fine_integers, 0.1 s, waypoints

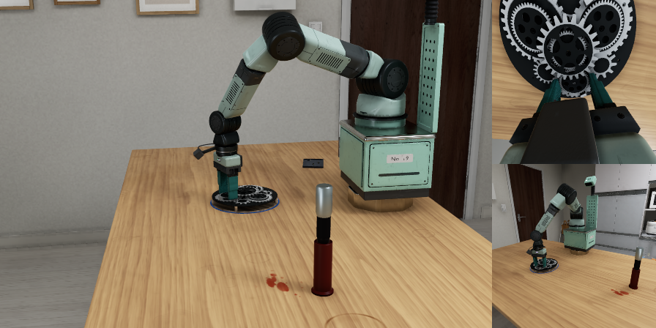R 466 -58 41, -1 -1 -100, -35 94 0, 57. Camera 613 1656 594, -11 -96 -26, -99 12 -2
46578,-5773,4077,5516,-30768,75,5675

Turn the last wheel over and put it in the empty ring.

46577,-5775,3912,5698,-30736,100,4695
